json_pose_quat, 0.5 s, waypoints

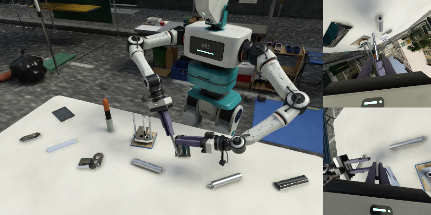R 534 73 182, 16 54 -82, -2 -83 -55, 11. L 527 129 163, 30 -92 -24, 92 22 33, 36. Base. Camera 1147 567 887, -61 -54 -58, -65 76 -2
{"right": {"position": [0.534, 0.073, 0.182], "rotation": [0.288, -0.954, 0.033, -0.075], "gripper": 0.011}, "left": {"position": [0.527, 0.129, 0.163], "rotation": [0.555, 0.563, 0.549, -0.273], "gripper": 0.036}, "base": [0.000, 0.000, 0.000]}

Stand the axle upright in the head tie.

{"right": {"position": [0.564, 0.014, 0.185], "rotation": [0.220, -0.971, 0.073, -0.058], "gripper": 0.000}, "left": {"position": [0.515, 0.161, 0.171], "rotation": [0.554, 0.562, 0.549, -0.274]}}
